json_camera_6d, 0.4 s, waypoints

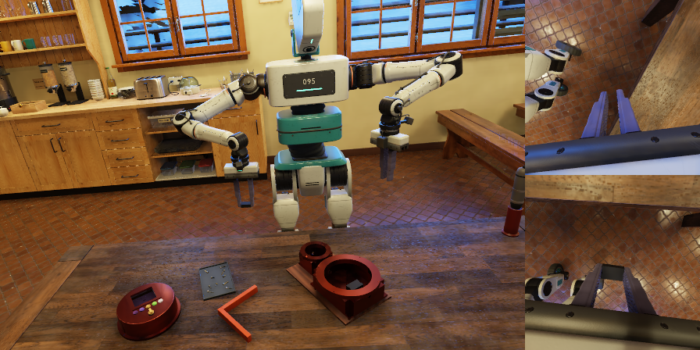R -66 112 1399, 10 91 40, -99 4 15, 40. L 456 5 1282, 9 91 40, 52 30 -80, 17. Base. Camera 718, -10 -91 -40
{"right": {"position": [-0.066, 0.112, 1.399], "rotation": [-0.119, 0.406, -0.906, -0.988, 0.043, 0.149], "gripper": 0.040}, "left": {"position": [0.456, 0.005, 1.282], "rotation": [0.848, -0.284, 0.448, 0.523, 0.302, -0.797], "gripper": 0.017}, "base": [0.000, 0.000, 0.000]}

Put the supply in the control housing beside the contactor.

{"right": {"position": [-0.066, 0.111, 1.398], "rotation": [-0.104, 0.411, -0.906, -0.990, 0.047, 0.135], "gripper": 0.030}, "left": {"position": [0.455, 0.005, 1.280], "rotation": [0.841, -0.290, 0.456, 0.532, 0.300, -0.792], "gripper": 0.017}, "base": [0.080, 0.000, -0.003]}
